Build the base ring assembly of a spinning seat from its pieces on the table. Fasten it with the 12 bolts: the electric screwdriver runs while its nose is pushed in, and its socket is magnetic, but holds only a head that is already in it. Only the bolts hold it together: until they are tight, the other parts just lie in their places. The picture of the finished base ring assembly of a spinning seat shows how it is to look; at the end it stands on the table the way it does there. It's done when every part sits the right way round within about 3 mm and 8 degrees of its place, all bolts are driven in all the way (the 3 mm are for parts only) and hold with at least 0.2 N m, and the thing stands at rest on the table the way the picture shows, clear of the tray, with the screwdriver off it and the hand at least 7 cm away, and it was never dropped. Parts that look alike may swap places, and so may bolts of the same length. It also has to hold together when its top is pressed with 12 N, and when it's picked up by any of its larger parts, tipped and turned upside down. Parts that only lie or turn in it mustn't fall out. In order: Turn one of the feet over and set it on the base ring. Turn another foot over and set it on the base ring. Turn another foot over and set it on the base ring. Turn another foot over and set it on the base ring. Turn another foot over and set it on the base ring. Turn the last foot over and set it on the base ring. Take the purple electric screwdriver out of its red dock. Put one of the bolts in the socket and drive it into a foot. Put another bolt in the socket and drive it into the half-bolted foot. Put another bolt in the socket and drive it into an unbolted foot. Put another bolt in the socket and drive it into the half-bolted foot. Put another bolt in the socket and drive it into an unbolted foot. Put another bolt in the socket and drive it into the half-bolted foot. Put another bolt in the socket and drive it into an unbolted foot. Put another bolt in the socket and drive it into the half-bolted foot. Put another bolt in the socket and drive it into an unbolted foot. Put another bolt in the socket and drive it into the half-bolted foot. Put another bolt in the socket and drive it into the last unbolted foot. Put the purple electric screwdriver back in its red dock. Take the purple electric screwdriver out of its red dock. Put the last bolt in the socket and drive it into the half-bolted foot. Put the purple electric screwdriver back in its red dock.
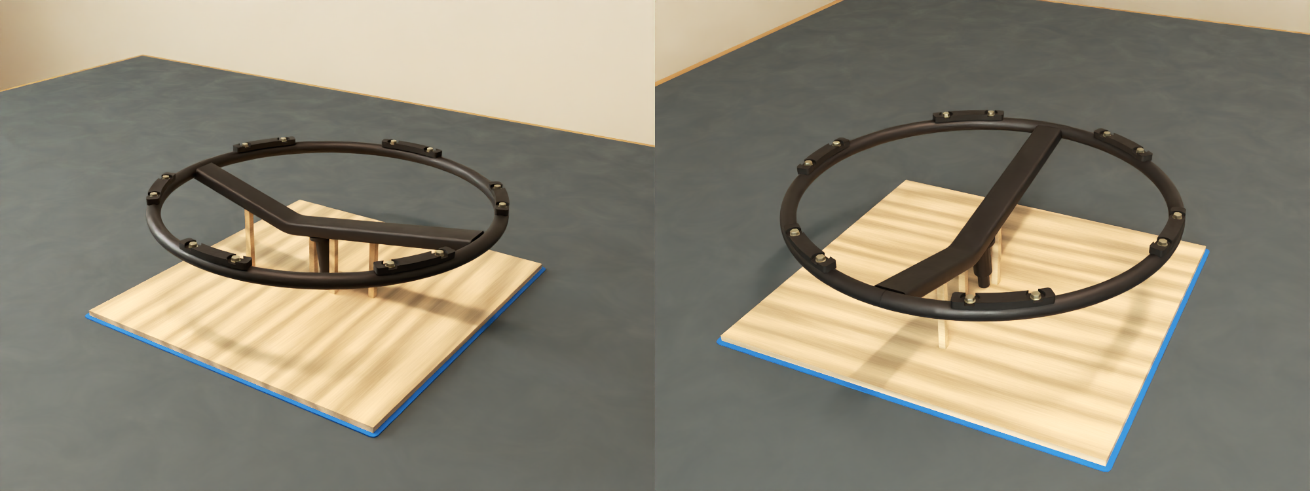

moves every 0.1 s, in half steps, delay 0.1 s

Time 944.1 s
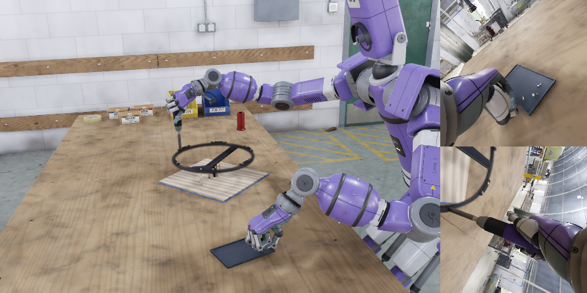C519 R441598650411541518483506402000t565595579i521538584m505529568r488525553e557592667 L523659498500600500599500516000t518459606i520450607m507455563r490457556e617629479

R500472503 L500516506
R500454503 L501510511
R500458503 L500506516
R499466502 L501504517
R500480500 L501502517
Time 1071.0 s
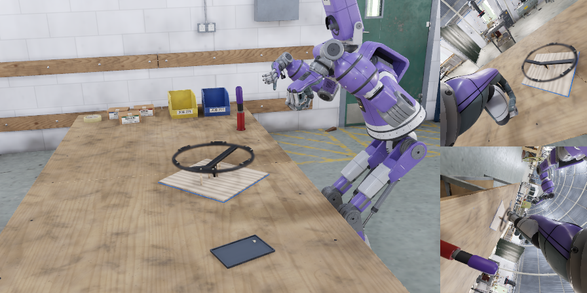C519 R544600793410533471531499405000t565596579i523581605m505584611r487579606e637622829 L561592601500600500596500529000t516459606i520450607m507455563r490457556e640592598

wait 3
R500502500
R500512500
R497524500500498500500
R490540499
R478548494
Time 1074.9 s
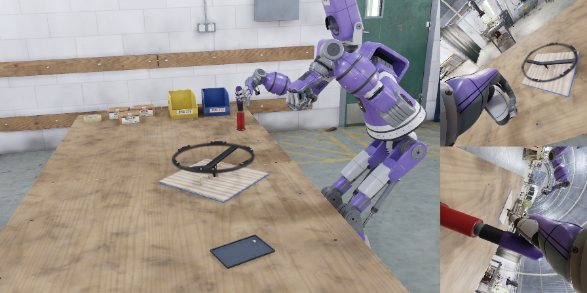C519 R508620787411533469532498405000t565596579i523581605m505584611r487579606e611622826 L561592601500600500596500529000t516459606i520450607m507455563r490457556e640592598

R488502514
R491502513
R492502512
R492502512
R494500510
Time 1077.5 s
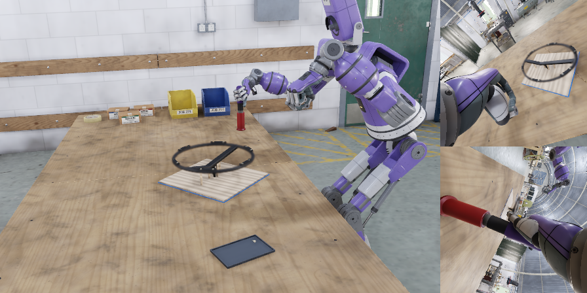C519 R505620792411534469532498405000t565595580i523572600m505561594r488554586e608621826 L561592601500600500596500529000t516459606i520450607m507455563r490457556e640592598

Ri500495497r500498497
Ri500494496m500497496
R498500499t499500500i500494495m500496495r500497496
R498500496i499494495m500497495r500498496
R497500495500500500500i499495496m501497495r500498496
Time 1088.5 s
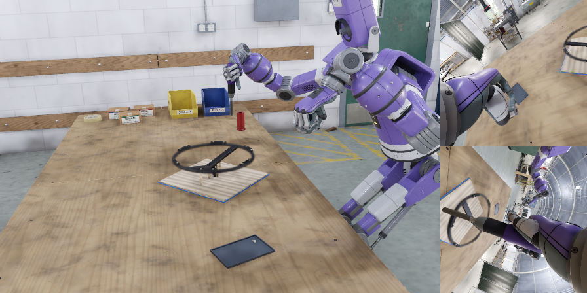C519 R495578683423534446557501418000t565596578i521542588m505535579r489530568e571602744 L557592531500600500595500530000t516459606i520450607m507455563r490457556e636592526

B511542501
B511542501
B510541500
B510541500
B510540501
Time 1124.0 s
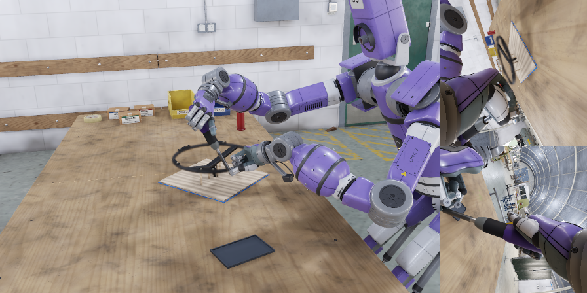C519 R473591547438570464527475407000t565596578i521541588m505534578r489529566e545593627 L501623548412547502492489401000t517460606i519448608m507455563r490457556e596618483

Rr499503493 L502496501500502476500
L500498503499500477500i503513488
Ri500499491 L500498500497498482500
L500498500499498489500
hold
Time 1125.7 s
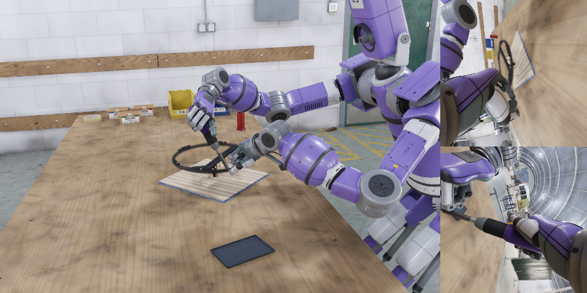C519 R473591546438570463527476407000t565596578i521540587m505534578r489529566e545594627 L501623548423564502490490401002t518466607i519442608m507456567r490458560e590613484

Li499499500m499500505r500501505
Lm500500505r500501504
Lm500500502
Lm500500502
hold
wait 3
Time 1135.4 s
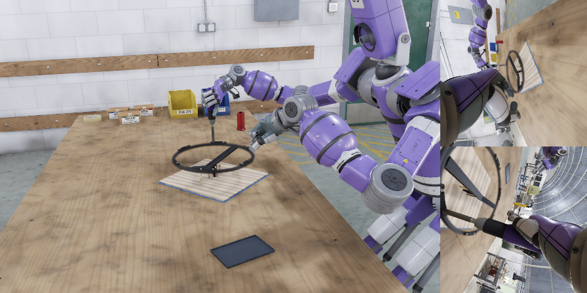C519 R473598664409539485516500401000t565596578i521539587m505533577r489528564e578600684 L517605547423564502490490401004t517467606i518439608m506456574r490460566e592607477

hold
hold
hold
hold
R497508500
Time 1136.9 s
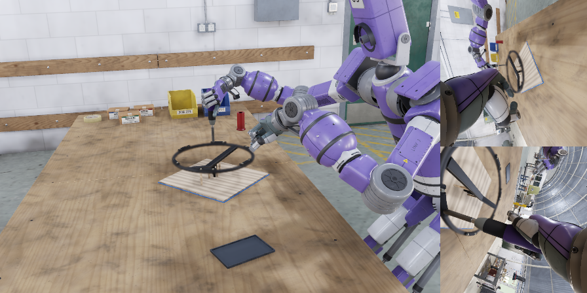C519 R473599665409539485516500401000t565596578i521539587m505533577r489527564e578601684 L517605547423564502490490401004t517467606i518439608m506456574r490460566e592607477

hold
hold
hold
hold
hold
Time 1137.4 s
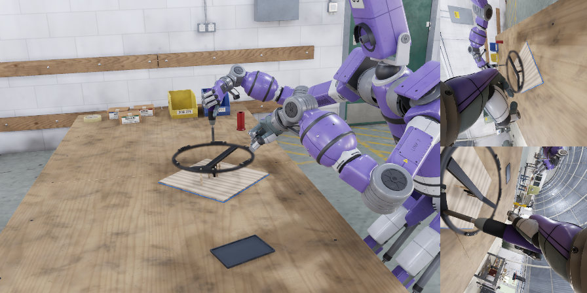C519 R473599665409539485516500401000t565596578i521539587m505533576r489527563e578601684 L517605547423564502490490401004t517467606i518439608m506456574r490460566e592607477

R498508499
hold
hold
R498510499
Rm500502490
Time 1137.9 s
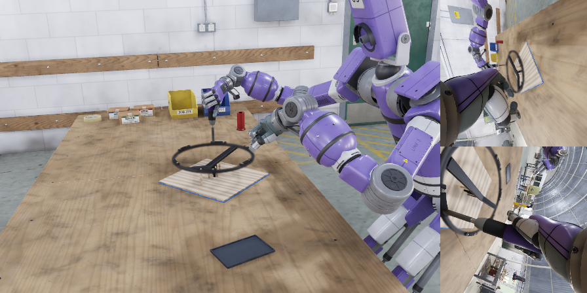C519 R473599664409539485517500401000t566595578i521540587m505533577r489528564e578601684 L517605547423564502490490401004t517467606i518439608m506456574r490460566e592607477

hold
hold
hold
hold
hold
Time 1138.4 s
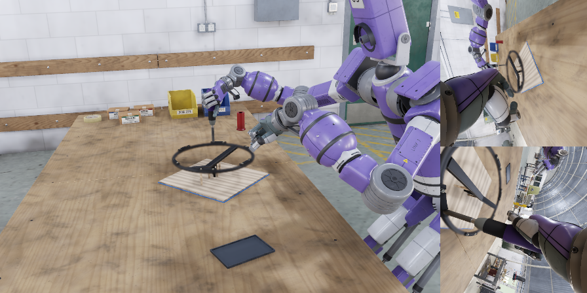C519 R473599664409539485516500401000t565596578i521539587m505532576r489527563e578601684 L517605547423564502490490401004t517467606i518439608m506456574r490460566e592607477

hold
hold
hold
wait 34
R497504500
R497500500
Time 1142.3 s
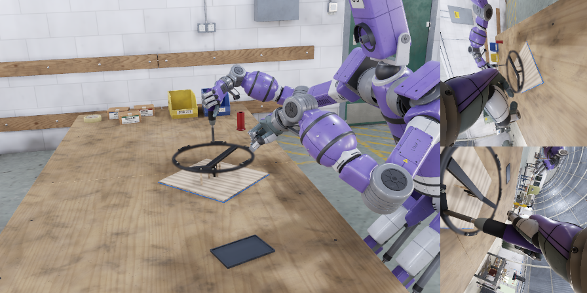C519 R473599664409539485516500401000t565596578i521539587m505532576r489527563e578601684 L517605547423564502490490401004t517467606i518439608m506456574r490460566e592607477

R497496500
R498492499
R498484499
R500472500
R503456500
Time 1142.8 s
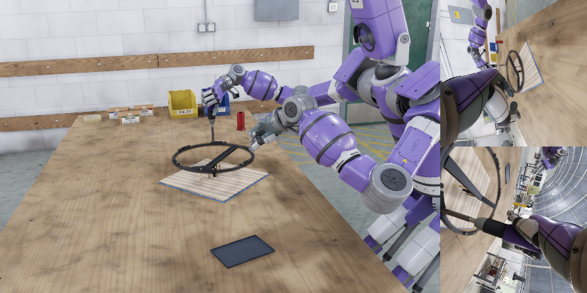C519 R472596664409539485516500401000t565596578i521539587m505532576r489527563e577600684 L517605547423564502490490401004t517467606i518439608m506456574r490460566e592607477

R514454499500498500500
R541460496500492500500
R572476491500488500500e553494536
R591488490500486500500
R599494491501484498500
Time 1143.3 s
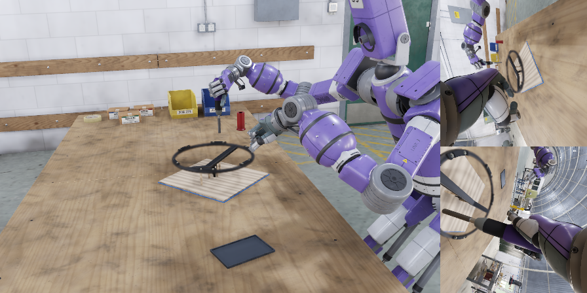C519 R485588663410538479523500403000t565596578i521539587m505533576r489527563e587598691 L517605547423564502490490401004t517467606i518439608m506456574r490460566e592607477

R596498491500484497500
R584498492498486499500
R559498493498490499500
R537500495501492498500
R515500498
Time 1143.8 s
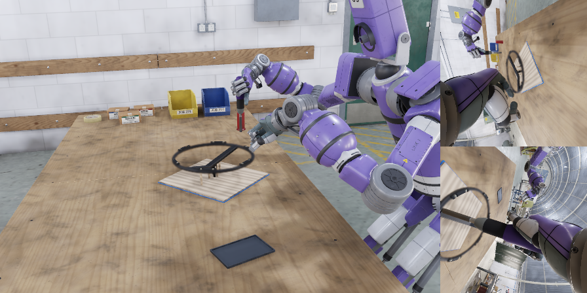C519 R504587661412538470532500405000t565596578i521539587m505533576r489527563e598603693 L517605547423564502490490401004t517467606i518439608m506456574r490460566e592607477

hold
hold
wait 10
B500497500
B499494500
B498491500
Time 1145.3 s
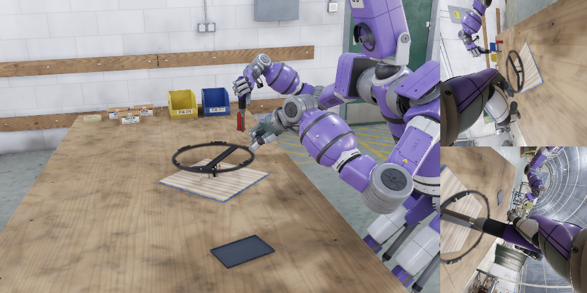C519 R504587661413538470533500406000t565596578i521539587m505533576r489527563e598603694 L517605548423564502490491401004t517467606i518439608m506456574r490460566e592607478

B497489499
B497486499
B497483499
B497480500
B496479499
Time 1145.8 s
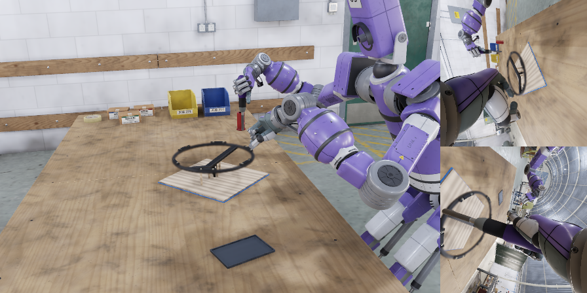C519 R504587669413538470533500405000t565596578i521539587m505533576r489527563e598603702 L517605555423564502489490401004t517467606i518439608m506456574r490460566e592607486

B495476499
B495474499
B495471499
B494469499
B494467499
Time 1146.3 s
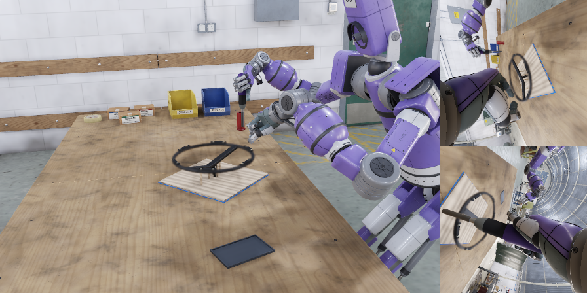C519 R504587683413538470532500405000t565596578i521539587m505533576r489527563e599603717 L516605569423564502489490401004t517467606i518439608m506456574r490460566e592607501

B493466499
B493465499
B493463499
B493461498
B492461498
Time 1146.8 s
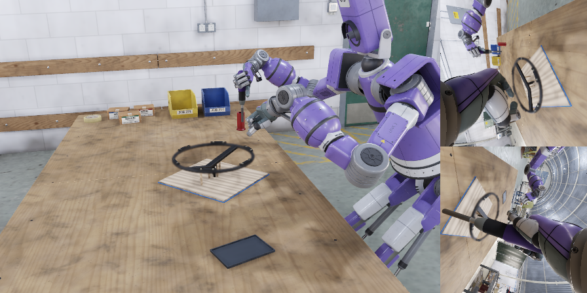C519 R505587702412538470532500405000t565596578i521539587m505533576r489527563e599603736 L517605588423564503489490401004t517467606i518439608m506456574r490460566e591607520

B492460498
B492459499
B492458499
B492458499
B492457498
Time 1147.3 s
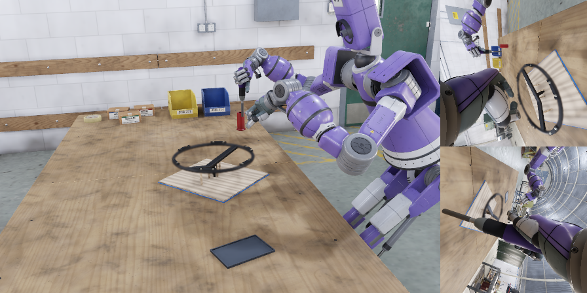C519 R506588724412538471532500405000t565596578i521539587m505533576r489527563e600603758 L517605611423564503488490401004t517467606i518439608m506456574r490460566e591607542

B492458498
B492458498
B492459499
B492459499
B493460499
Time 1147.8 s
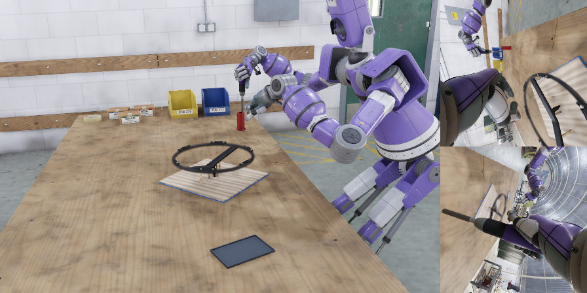C519 R507588747412538471531500405000t565596578i521539587m505533576r489527563e601603780 L517605634423564503488490401004t517467606i518439608m506456574r490460566e591607564

B493462498
B493463498
B493463499
B493465499
B494467499
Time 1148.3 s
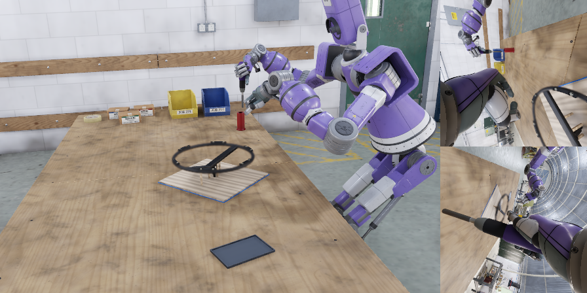C519 R507587768412538472531500405000t565596578i521539587m505533576r489527563e602603800 L517605654423564504487490401004t517467606i518439608m506456574r490460566e591607584

B494469499
B494471499
B495473499
B495476499
B496478499
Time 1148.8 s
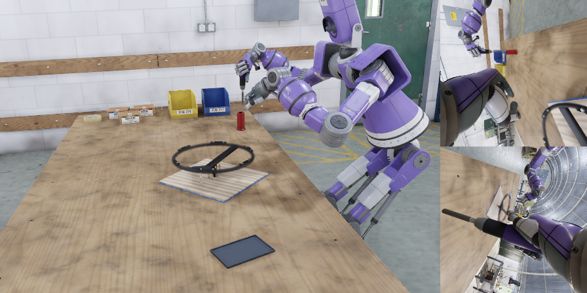C519 R508588784412538472530500405000t565596578i521539587m505533576r489527563e603603815 L518605670423564504487490401004t517467606i518439608m506456574r490460566e591607599

B496480499
B497483499
B497486500
B498488500
B498491500
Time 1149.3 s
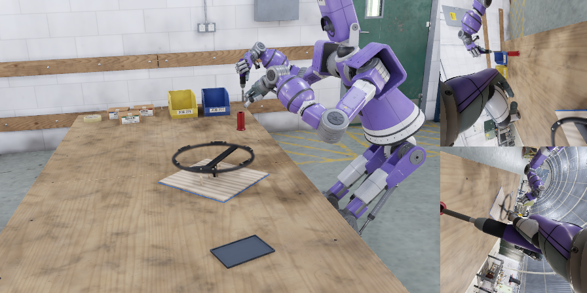C519 R509588793412538472530500405000t565596578i521539587m505533576r489527563e604603824 L518605680423564504487490401004t517467606i518439608m506456574r490460566e591607608

B499494499
hold
hold
hold
hold
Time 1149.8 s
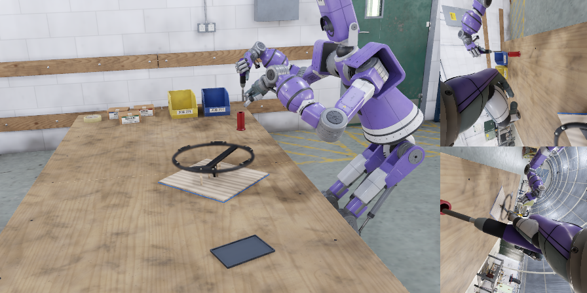C519 R509588796412538472530500405000t565596578i521539587m505533576r489527563e604603825 L518605682423564504486490401004t517467606i518439608m506456574r490460566e591607610

hold
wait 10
R500498497
R493500486
R487504472501496498500
R482512460501494498500
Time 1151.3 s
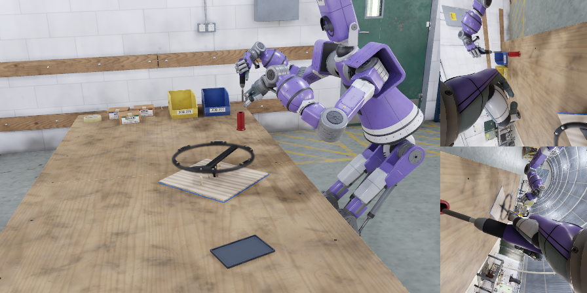C519 R508588794412538472530500405000t565596578i521539587m505533576r489527563e604603825 L518605682423564504486490401004t517467606i518439608m506456574r490460566e591607610

R482520460498494499500
R490526475
R499528492
R503518500
hold
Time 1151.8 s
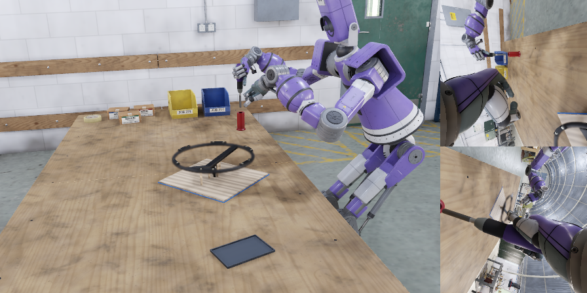C519 R505594787413538469533499406000t565596578i521539587m505533576r489527563e602606823 L518605682423564504486490401004t517467606i518439608m506456574r490460566e591607610

hold
hold
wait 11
R501506498501500498500
R503514497
R501522498
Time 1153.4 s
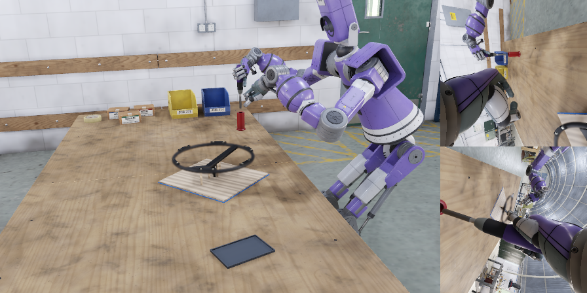C519 R505595787413538469533500406000t565596578i521539587m505533576r489527563e602606823 L518605682423564504486490401004t517467606i518439608m506456574r490460566e591607610

R498528499501500498500
R500532497
R501534496
R501536498
R499536502
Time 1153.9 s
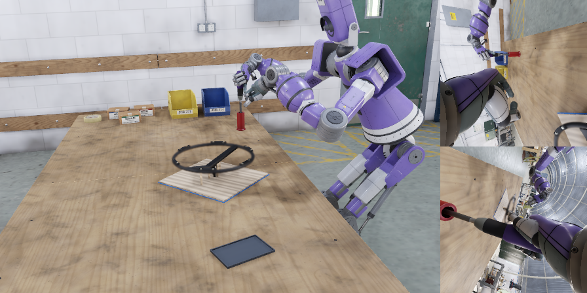C519 R505604787413539469533500406000t565596578i521539587m505533576r489527563e604611821 L518605682423564504486490401004t517467606i518439608m506456574r490460566e591607610

R500536503e510512495
R503538500
R501536498
R500532497
R500528500
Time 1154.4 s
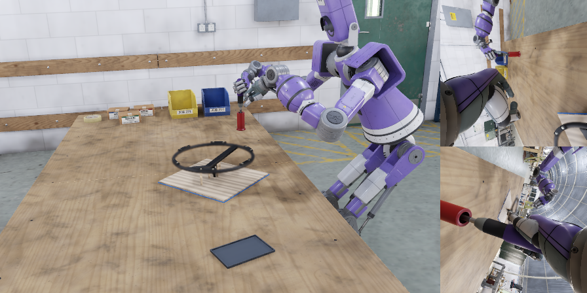C519 R505613787413538469533500406000t565596578i521539587m505533576r489527563e605615819 L518605682423564504486490401004t517467606i518439608m506456574r490460566e591607610

R502524501
hold
R501504498
hold
hold
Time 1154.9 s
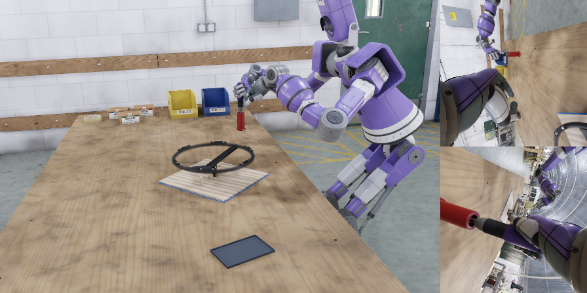C519 R505617787413539469533500406000t565596578i521539587m505533576r489527563e606617818 L518605682423564504486490401004t517467606i518439608m506456574r490460566e591607610

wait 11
R500502500
R500504500
R500506500
R500508500
R500508500
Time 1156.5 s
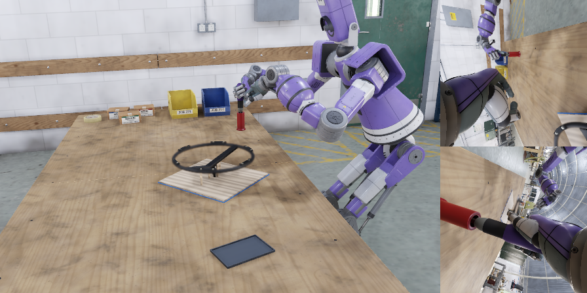C519 R505618787413539469533500406000t565596578i521539587m505533576r489527563e606617818 L518605682423564504486490401004t517467606i518439608m506456574r490460566e591607610

R500508500
R500508500
R500508500
R500506500
R501504498
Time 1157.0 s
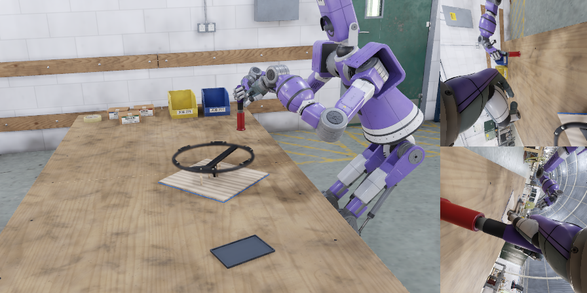C519 R505620787413539469533500406000t565596578i521539587m505533576r489527563e606618817 L518605682423564504486490401004t517467606i518439608m506456574r490460566e591607610

R501504498
R501504498
R500504500
R500504500
R500504500
R500498500
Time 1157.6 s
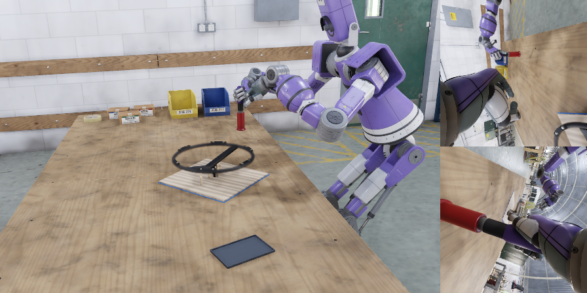C519 R505621786413539469533500406000t565596578i521539587m505532576r489527563e606618817 L518605682423564504486490401004t517467606i518439608m506456574r490460566e591607610

Rr500503493
hold
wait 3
R498500499t499500501i500500496m500502496r500503498
Ri501512506m500513514r500511518
R500500500500500500500i501528515m500536528r499533537
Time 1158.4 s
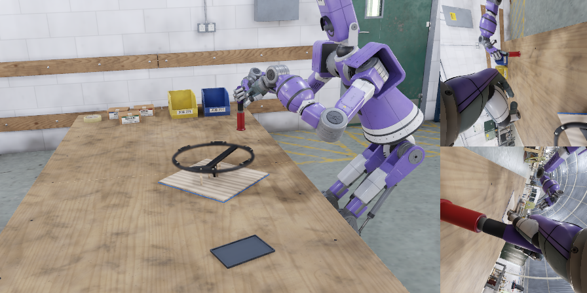C519 R505621786413539469533500406000t566596578i521540587m505533578r489527565e606618817 L518605682423564504486490401004t517467606i518439608m506456574r490460566e591607610

Ri503535515m500548530r498544536
R500502497t499500501i502529510m500535517r498541522
Rt499500501i501515504m500517507r499521508
Ri500506501m500507502r499510502
Rr500503501
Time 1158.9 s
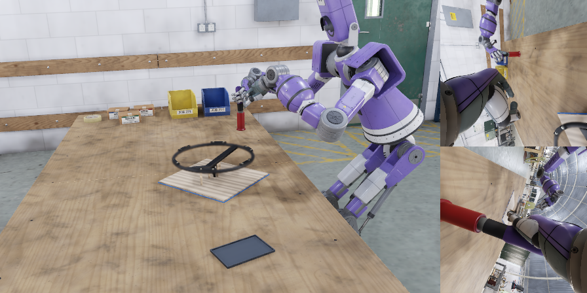C519 R505621786413539469533500406000t564595580i524579605m505581610r487576606e606618817 L518605682423564504486490401004t517467606i518439608m506456574r490460566e591607610

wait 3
R500500500
hold
hold
R506498500
R511496499
R518494500t501500500
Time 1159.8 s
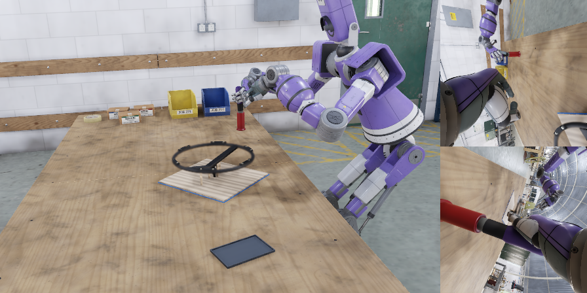C519 R506621786413539469533500406000t564596580i523580605m505584611r487579606e607618817 L518605682423564504486490401004t517467606i518439608m506456574r490460566e591607610

R523492501
R528490501
R531486504
R542482507
R553476509
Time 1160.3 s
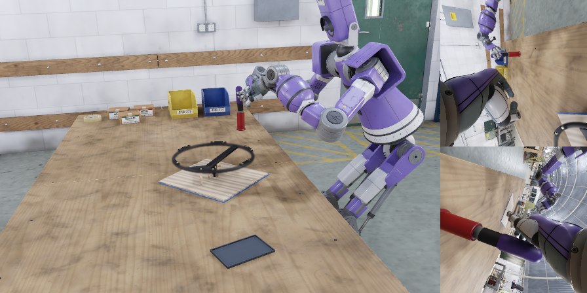C519 R513618787413539470533500406000t565595580i523580605m505584611r487579606e614619818 L518605682423564505486490401004t517467606i518439608m506456574r490460566e591607610

R565472511
R573470514
R573464517
R569458518
R562448517e536492505
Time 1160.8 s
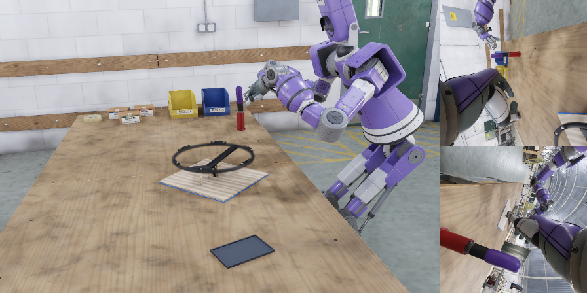C519 R528611790413539470533500406000t565595580i523580605m505584611r487579606e625621818 L518605682423564505486491401004t517467606i518439608m506456574r490460566e591607610

R558442516
R543450511
R529466507
R513482503
hold
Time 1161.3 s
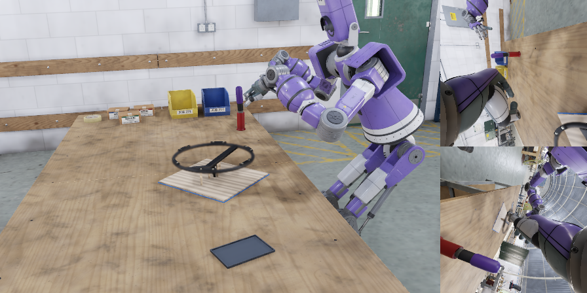C519 R542599794413539470533500406000t565595580i523580605m505584611r487579606e631619819 L518605682423564505486490401004t517467606i518439608m506456574r490460566e591607610

hold
R500500500
hold
hold
hold
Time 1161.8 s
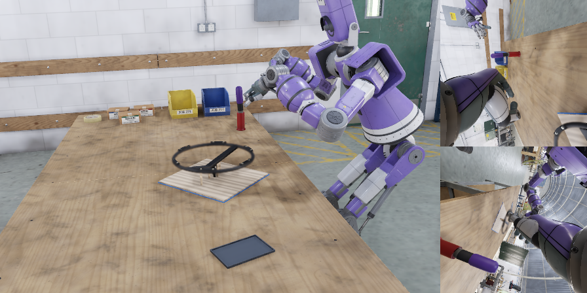C519 R542598794413539470533500406000t565595580i523580605m505584611r487579606e631619819 L518605682423564504486490401004t517467606i518439608m506456574r490460566e591607610

hold
hold
hold
hold
hold
